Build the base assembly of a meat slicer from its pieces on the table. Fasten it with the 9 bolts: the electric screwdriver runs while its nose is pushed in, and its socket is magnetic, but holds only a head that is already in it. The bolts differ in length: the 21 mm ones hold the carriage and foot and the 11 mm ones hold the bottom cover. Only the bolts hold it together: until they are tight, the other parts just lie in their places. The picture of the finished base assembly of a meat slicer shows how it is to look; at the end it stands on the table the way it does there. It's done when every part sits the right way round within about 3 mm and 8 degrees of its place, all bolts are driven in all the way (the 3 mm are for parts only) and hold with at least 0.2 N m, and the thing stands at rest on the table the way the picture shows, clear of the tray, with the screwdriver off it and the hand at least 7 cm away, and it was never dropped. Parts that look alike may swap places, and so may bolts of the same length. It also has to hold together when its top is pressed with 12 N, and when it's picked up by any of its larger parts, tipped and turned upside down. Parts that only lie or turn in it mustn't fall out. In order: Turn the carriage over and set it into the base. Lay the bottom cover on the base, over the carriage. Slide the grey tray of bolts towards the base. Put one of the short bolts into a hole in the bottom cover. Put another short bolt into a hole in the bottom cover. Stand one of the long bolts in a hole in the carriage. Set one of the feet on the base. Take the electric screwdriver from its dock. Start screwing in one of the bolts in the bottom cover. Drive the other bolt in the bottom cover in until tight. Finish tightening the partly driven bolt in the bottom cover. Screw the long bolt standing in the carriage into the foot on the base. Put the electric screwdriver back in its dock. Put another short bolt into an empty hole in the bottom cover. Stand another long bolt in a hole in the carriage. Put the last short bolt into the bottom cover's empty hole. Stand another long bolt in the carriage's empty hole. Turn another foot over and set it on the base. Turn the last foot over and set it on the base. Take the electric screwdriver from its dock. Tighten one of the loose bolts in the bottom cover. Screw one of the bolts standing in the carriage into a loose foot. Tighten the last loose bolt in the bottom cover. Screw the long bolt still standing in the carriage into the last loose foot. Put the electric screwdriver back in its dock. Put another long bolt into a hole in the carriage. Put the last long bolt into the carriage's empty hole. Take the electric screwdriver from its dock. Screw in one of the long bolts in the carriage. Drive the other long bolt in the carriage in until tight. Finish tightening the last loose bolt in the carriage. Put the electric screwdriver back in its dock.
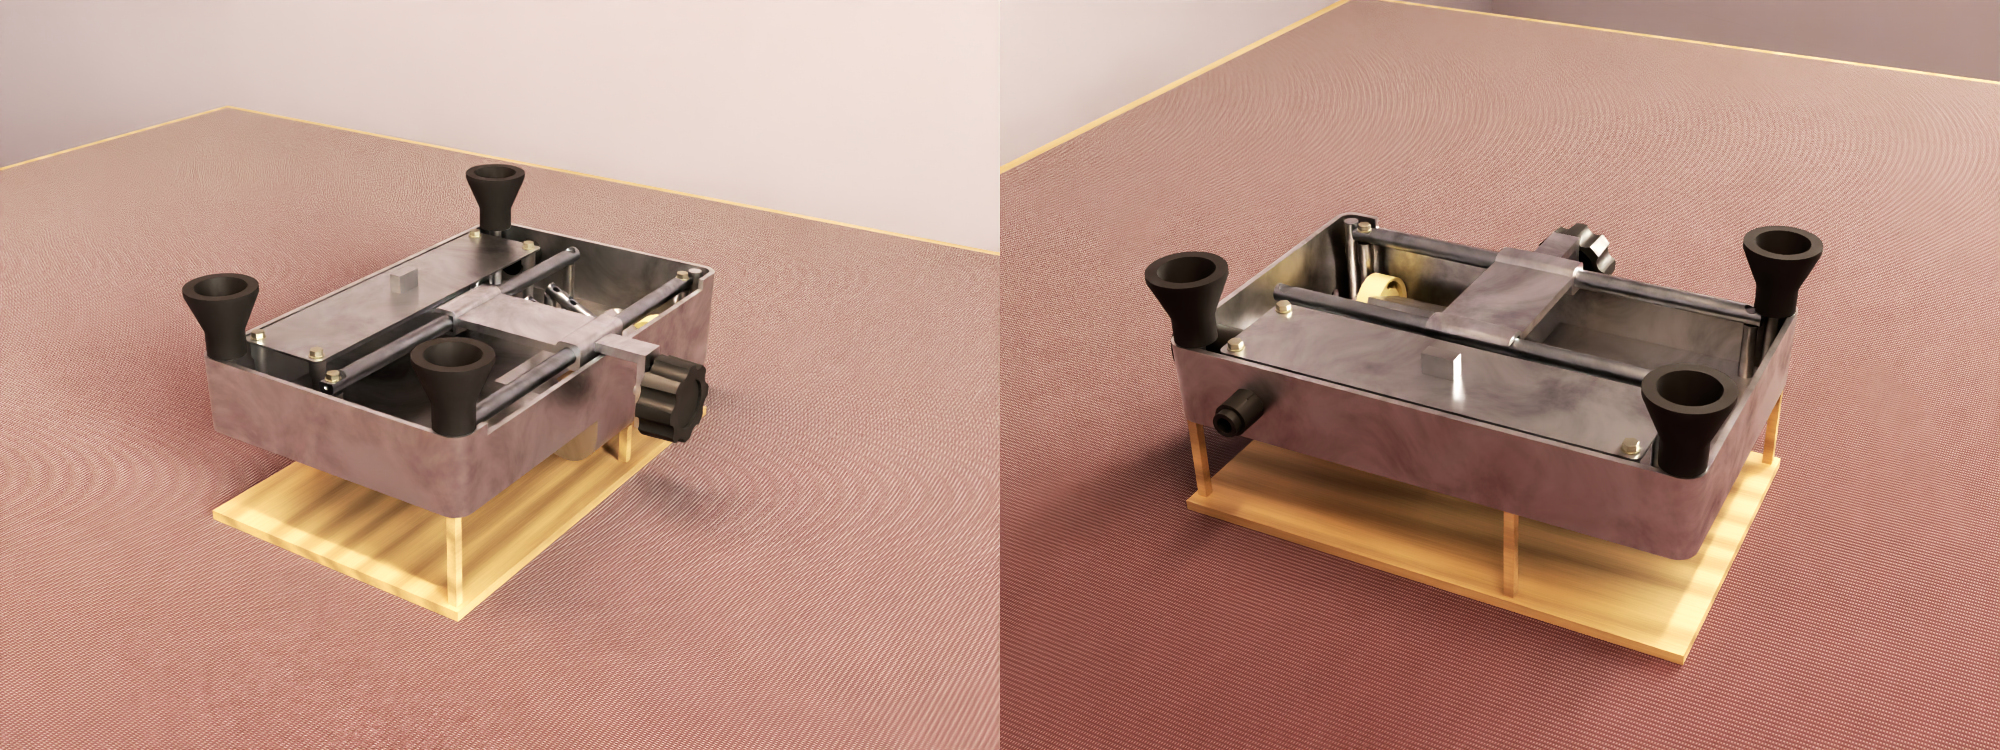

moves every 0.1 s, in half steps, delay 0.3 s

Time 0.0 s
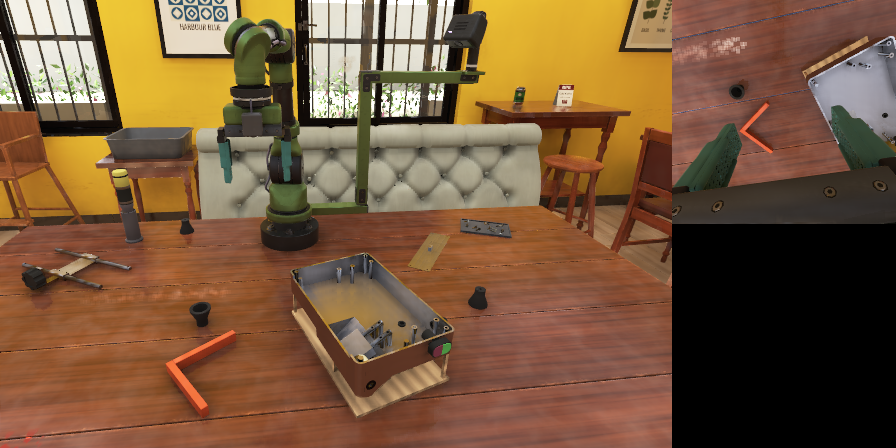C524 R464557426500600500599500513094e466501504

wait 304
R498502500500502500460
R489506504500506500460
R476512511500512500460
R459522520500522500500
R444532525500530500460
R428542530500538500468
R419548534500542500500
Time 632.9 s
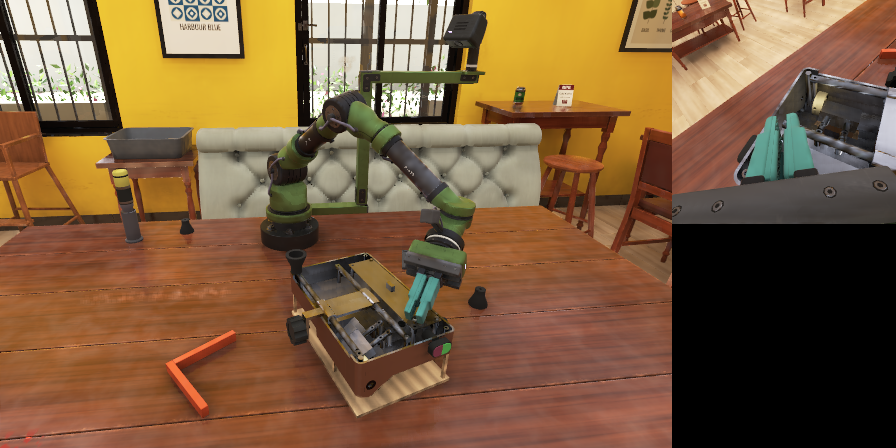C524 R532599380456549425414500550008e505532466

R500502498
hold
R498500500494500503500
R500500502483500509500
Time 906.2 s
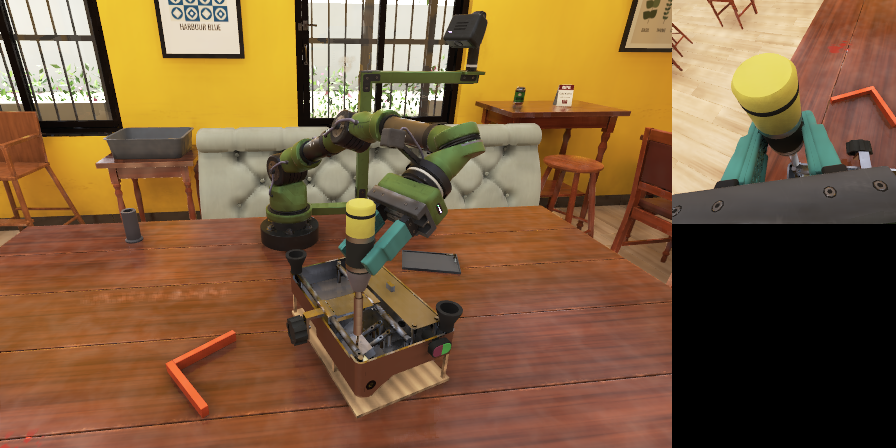C524 R507564364434556450439500580037e509541462

hold
hold
hold
hold
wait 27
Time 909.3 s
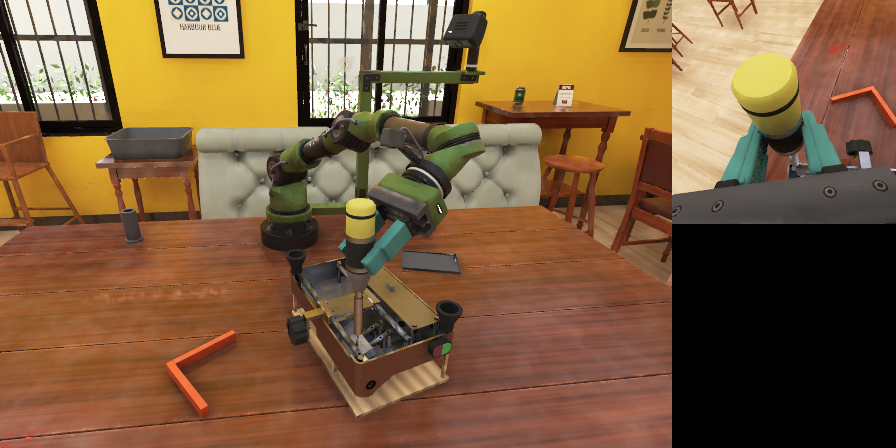C524 R507564364434556450439500580037e509541462

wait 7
R511492506500498500500
R527482511500494500500
R551474521500490500500
R573470531500486500500
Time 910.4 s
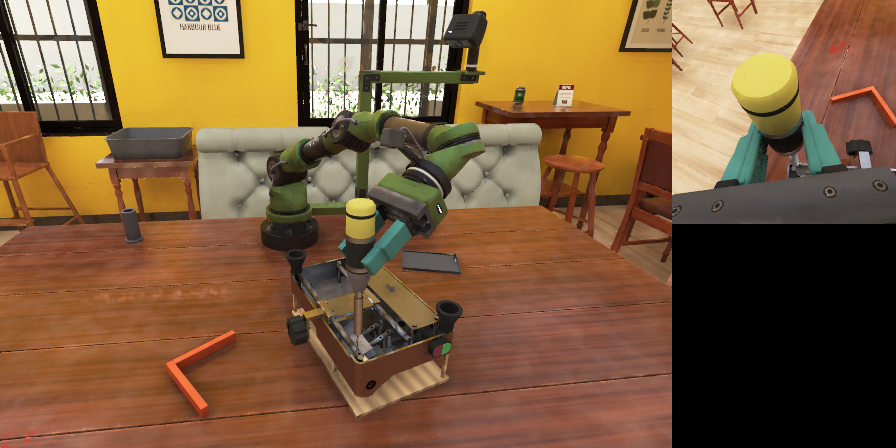C524 R507564364434556450439500580037e509541462

R591472539498482502500
R600478544498480502500
R600490542500480500500
R589500538500484500500
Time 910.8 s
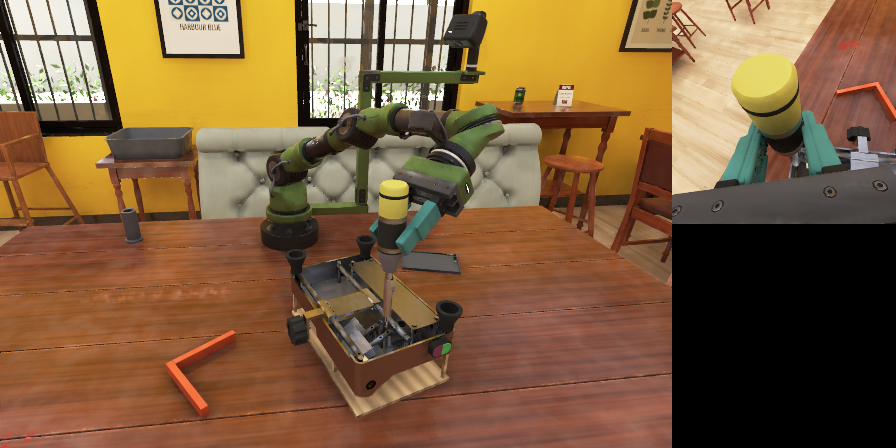C524 R520558370439556444432500574037e512540465

R566504528500488500500
R542504518500492500500
R520502508500494500500
hold
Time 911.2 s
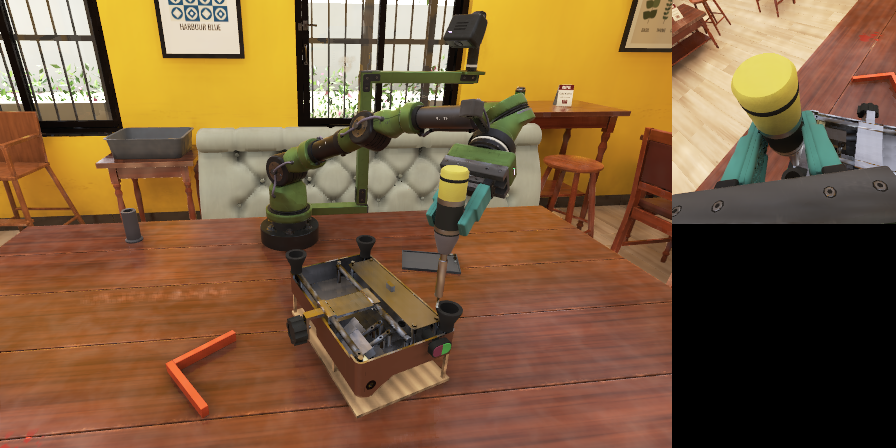C524 R541557379447556436423500564037e519543471

R500498500
hold
hold
hold
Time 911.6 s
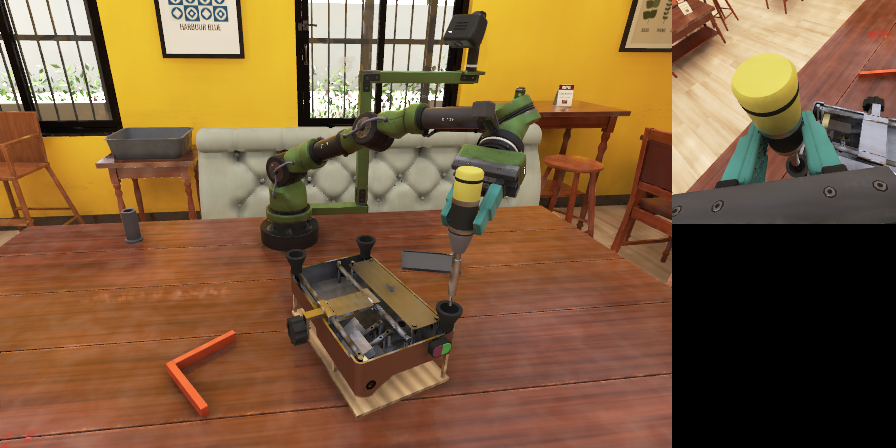C524 R545557380450556434421500561037e521544472

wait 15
R500500500
R500508500
R500518500
R500528500
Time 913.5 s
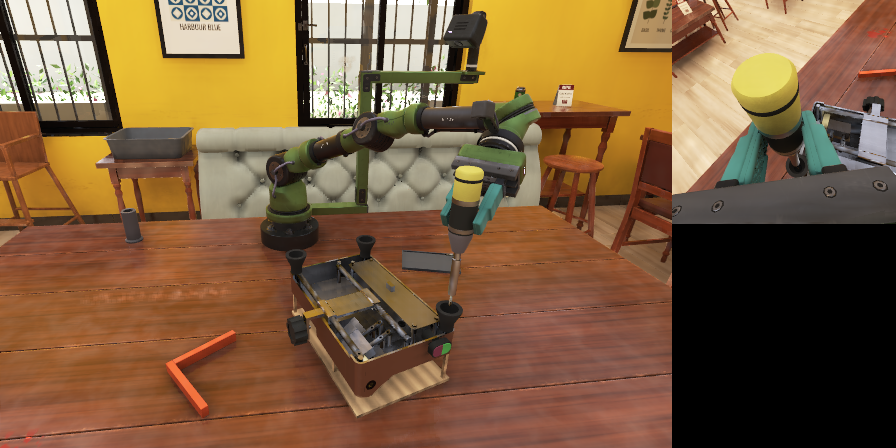C524 R545557380450556434421500561037e521544472

R500530502
R500522502
R500510500
R500506500
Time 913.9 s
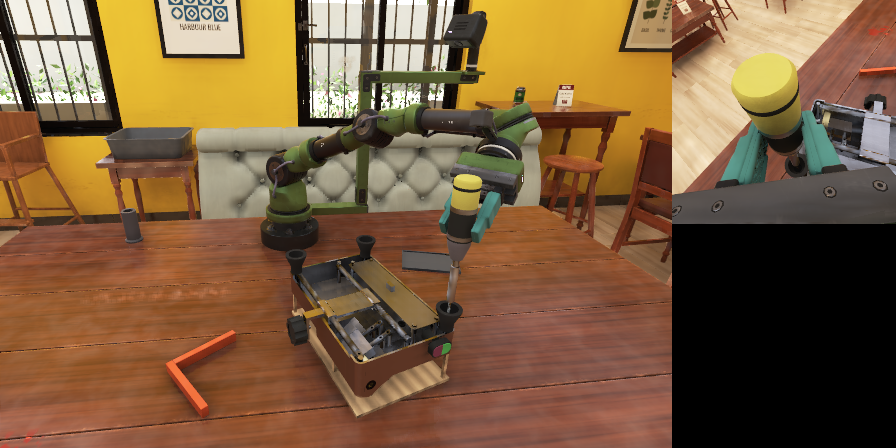C524 R544561380449556434421500561037e521542474

R500506500
R500504502
R500504502
hold
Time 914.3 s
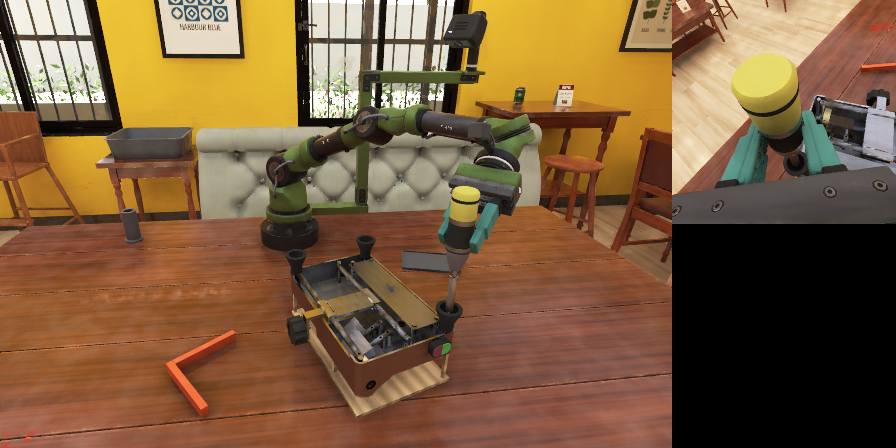C524 R544565380450556434421500561037e521541475

R500500500
hold
hold
hold
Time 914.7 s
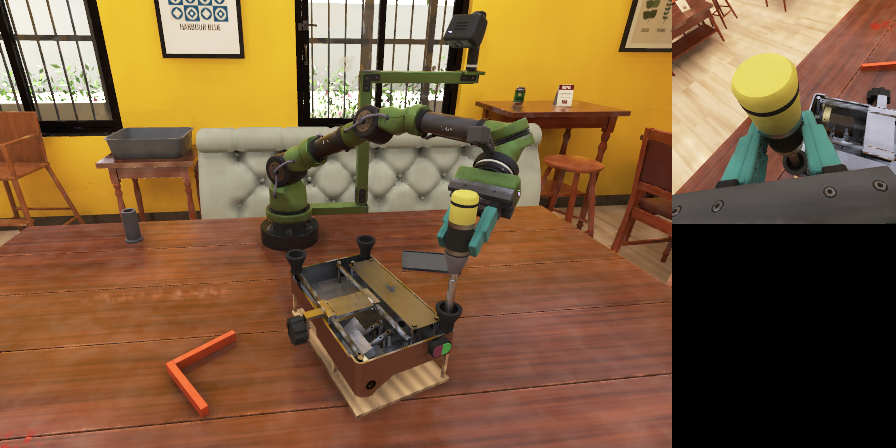C524 R544566380450556434421500561037e521540475

R500500500
R500504502
R500506502
R500506502
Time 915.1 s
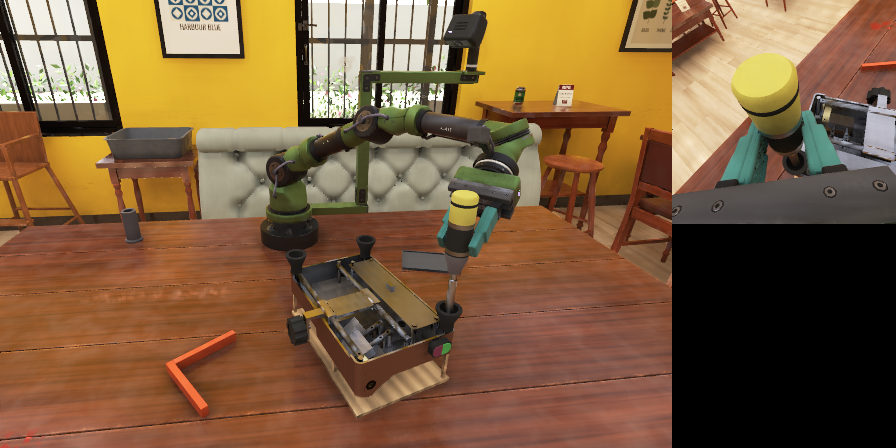C524 R544566380450556434421500561037e521540475

R500508500
R500506500
R500506500
R500506502
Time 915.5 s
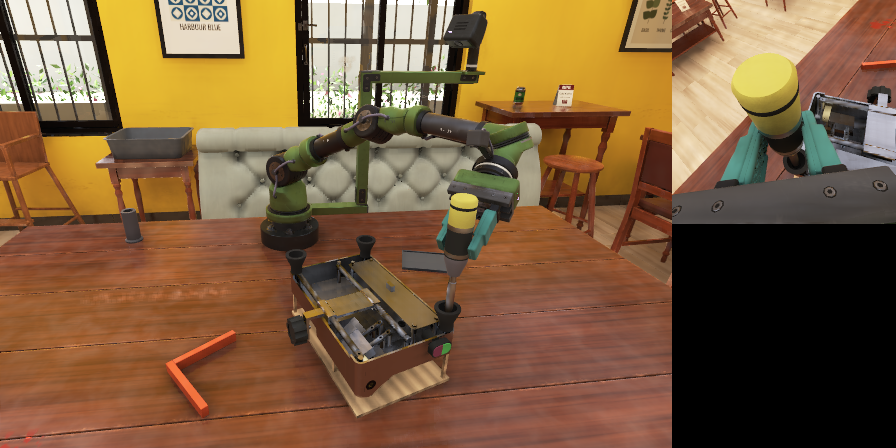C524 R544568380449556434421500561037e521540476

R500508502
R500510500
R500510500
R500510500
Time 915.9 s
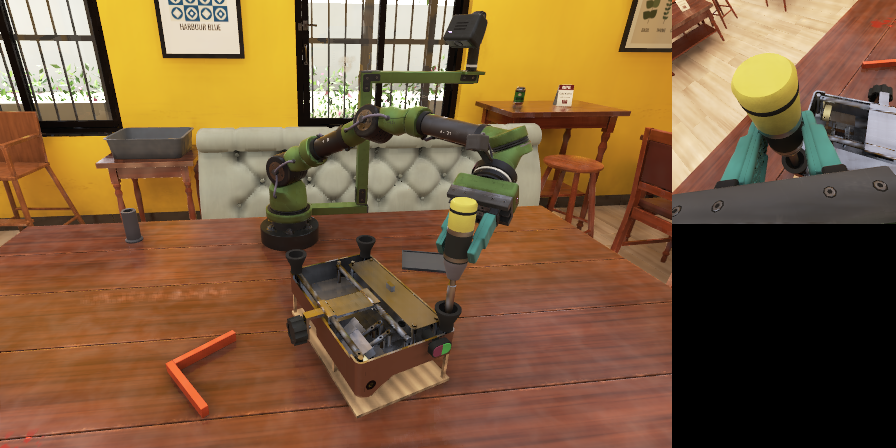C524 R544569380449556434421500561037e521540476

hold
R500510502
hold
R501510504
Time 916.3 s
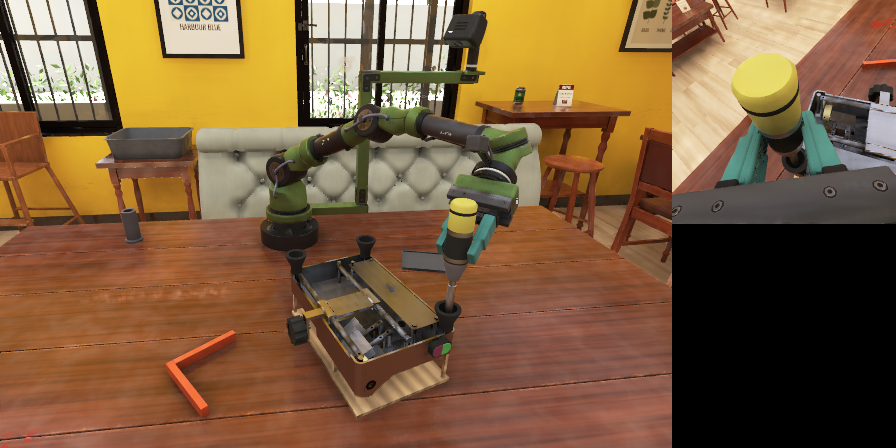C524 R544569380449555434421500561037e522540476

hold
R500510500
hold
R498512498
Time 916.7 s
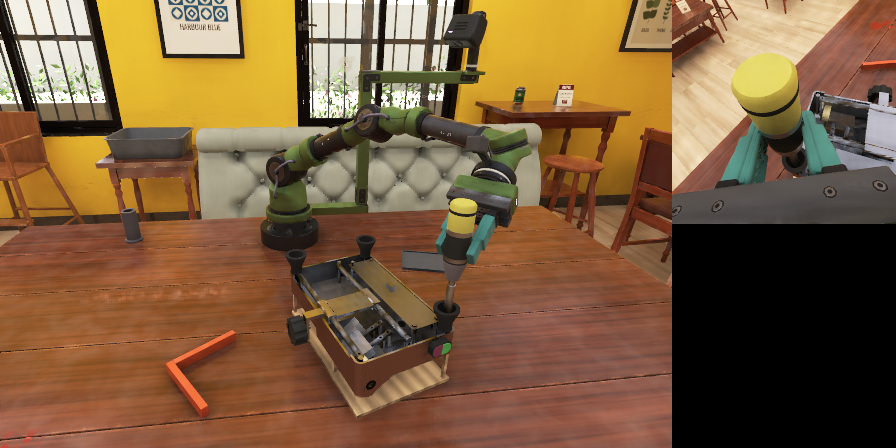C524 R544570381449555434421500561037e522539477

hold
R500512500
R502512500
hold
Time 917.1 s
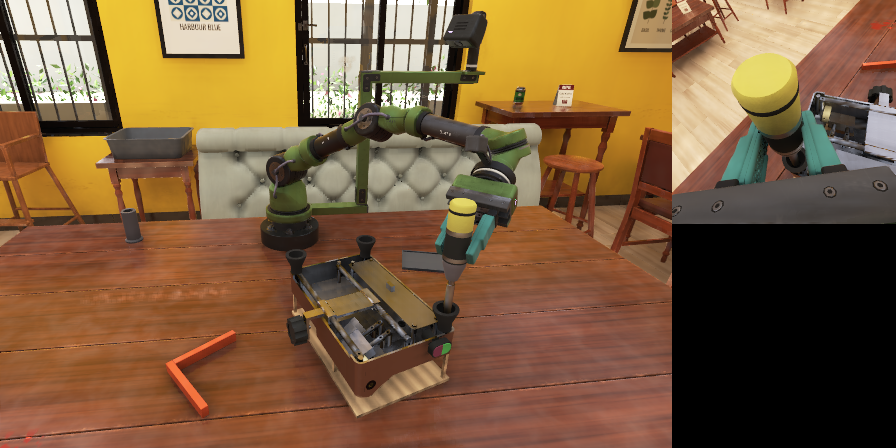C524 R544570380449555433421500561037e521539477

R502512502
R500512502
hold
hold
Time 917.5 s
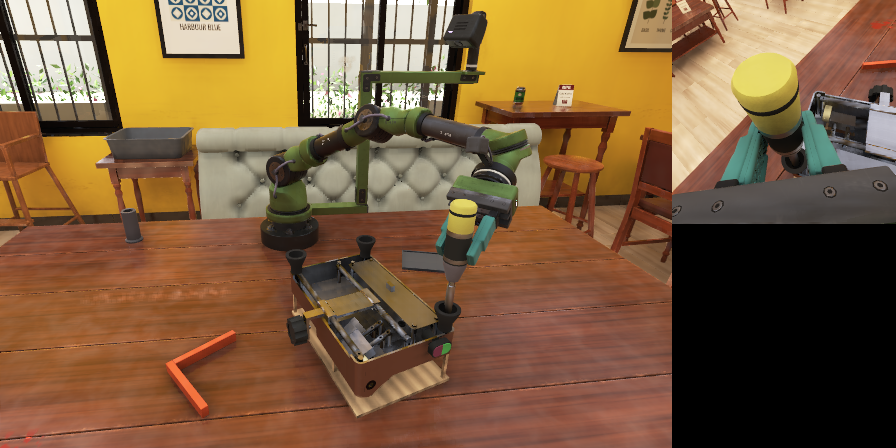C524 R544570380449555434421500561037e522540476

hold
hold
hold
hold
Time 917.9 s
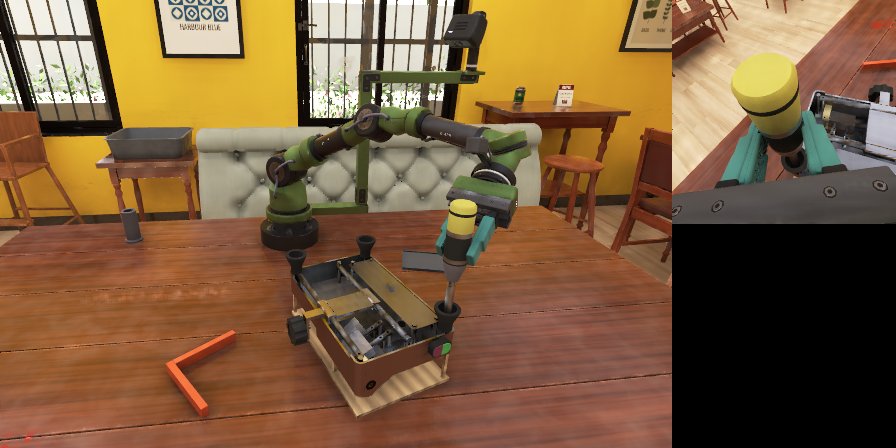C524 R544570380449555434421500561037e522540477

R500510500
R500506500
R502504500
R502508502
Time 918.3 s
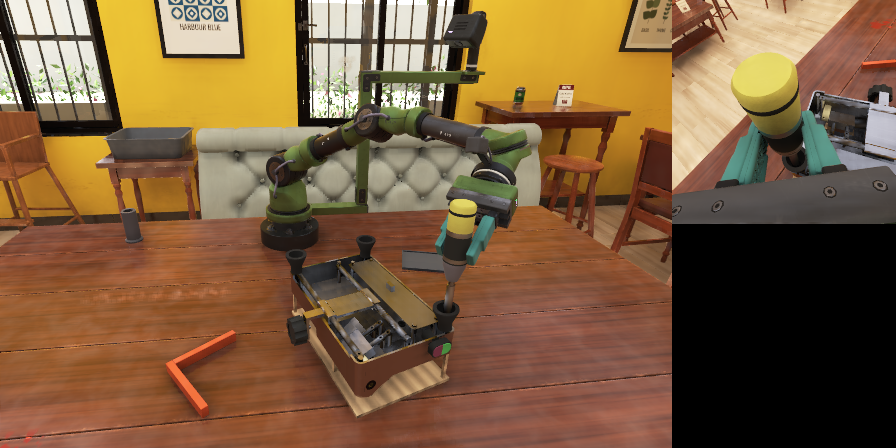C524 R544570380449555434421500561037e522540477

hold
hold
R500508502
R498510502
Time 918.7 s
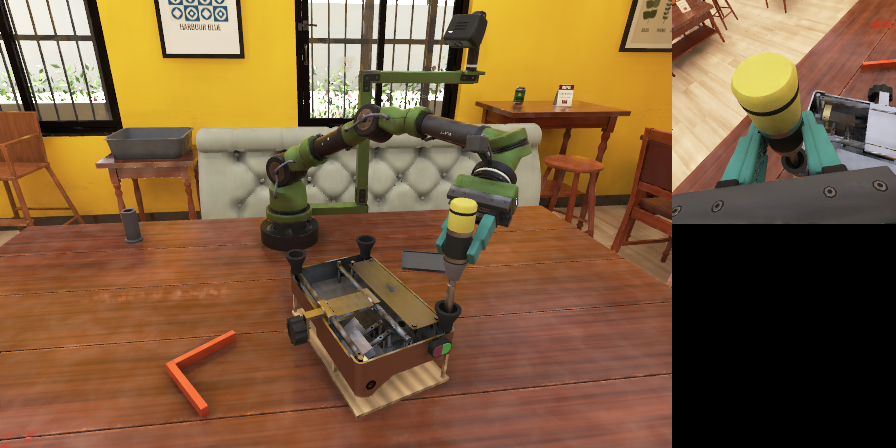C524 R544570380449555434421500561037e522540477

R498510500
R498510498
hold
R500512498
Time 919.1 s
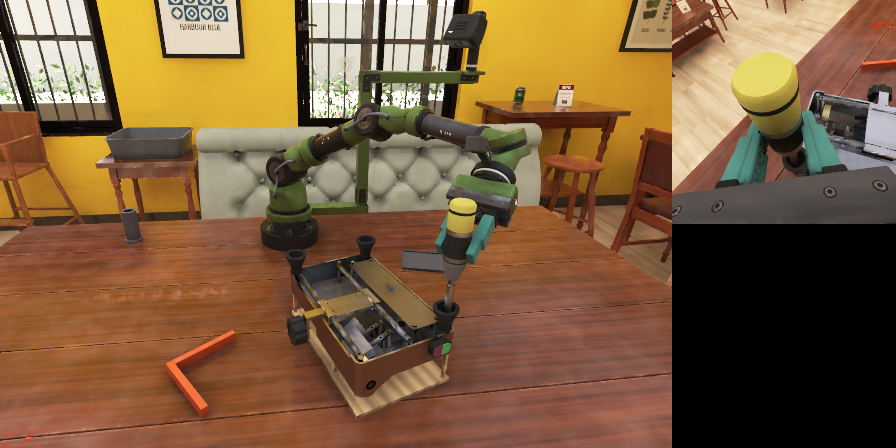C524 R544570381449555434421500561037e522539477

R502510498
R504512499
hold
R502514502
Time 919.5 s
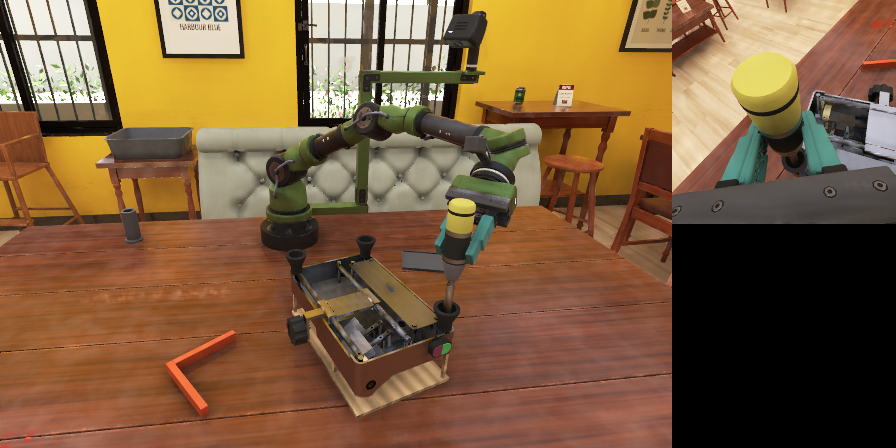C524 R544570380449555434421500561037e521539477

hold
R501510504
R498512502
hold
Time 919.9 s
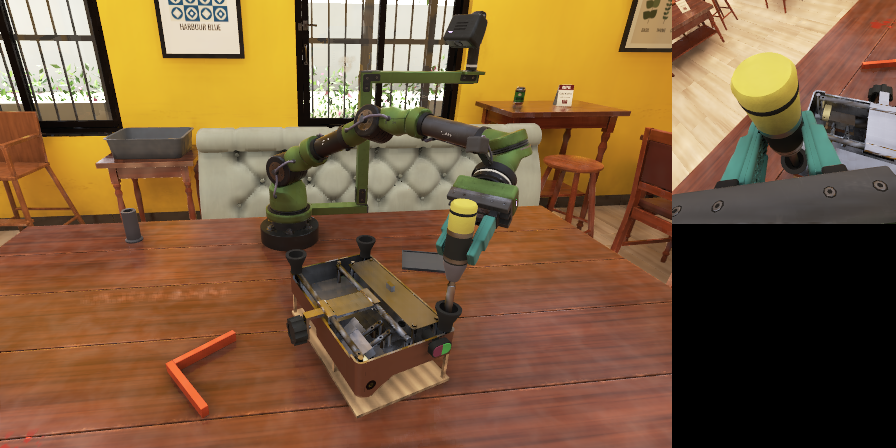C524 R544570380449555434421500561037e522540476

hold
hold
hold
R500514500
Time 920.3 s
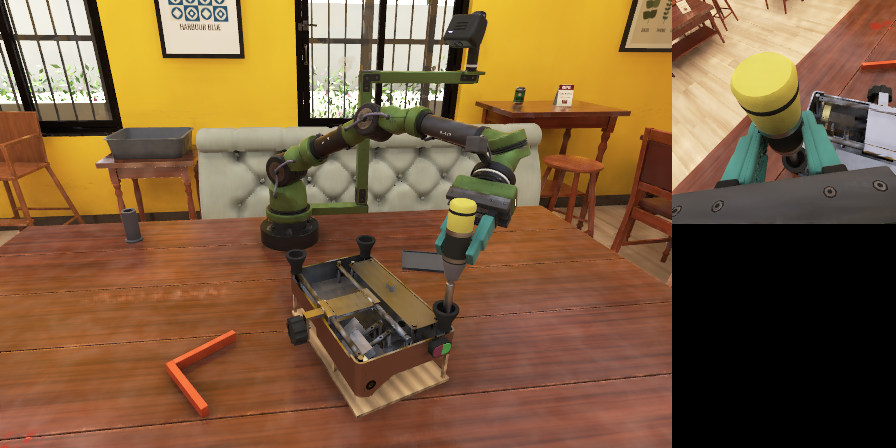C524 R544570381449555434421500561037e522539477

hold
hold
R502510500
R500504500
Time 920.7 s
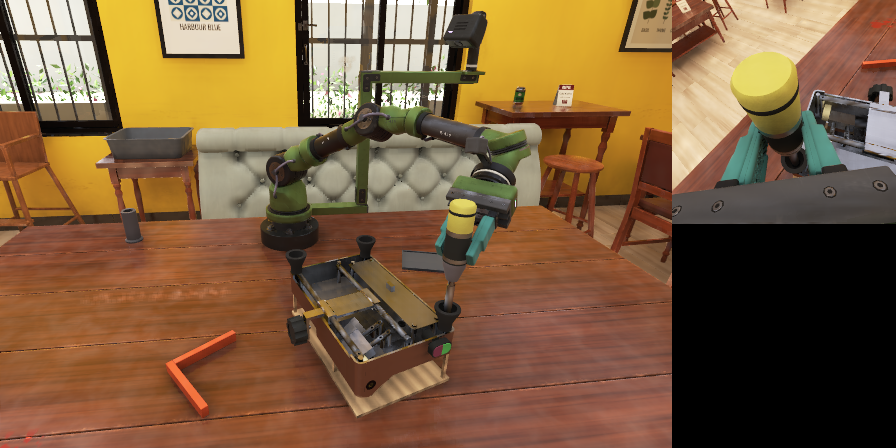C524 R544570381449555434421500561037e522539477

R498504502
R499506504
R498508502
R496508501
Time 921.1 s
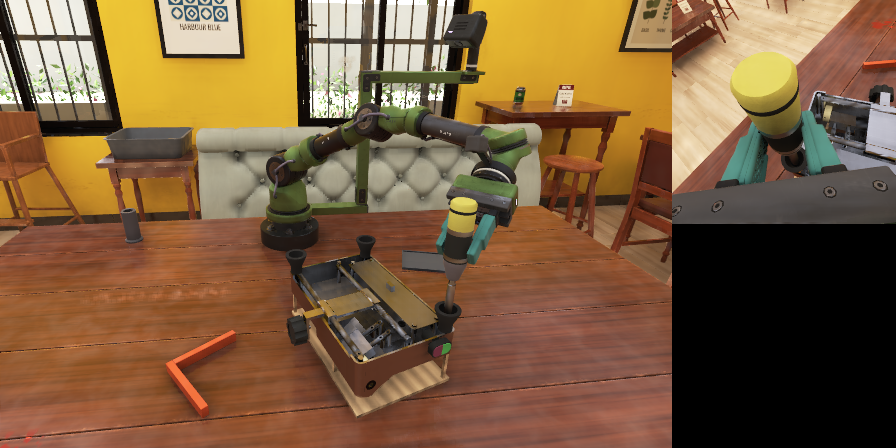C524 R544569380449555434421500561037e522539477

R495508497
R497508496
R499508496
R502510498
